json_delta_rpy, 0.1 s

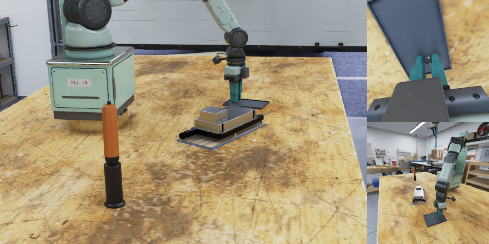R 424 302 23, 0 -1 -100, -34 -94 1, 16. Camera 637 -1728 570, -19 94 -30, 98 19 -2

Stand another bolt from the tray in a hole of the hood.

{"arm": {"position": {"x": -0.1, "y": 0.1, "z": -1.3}}}
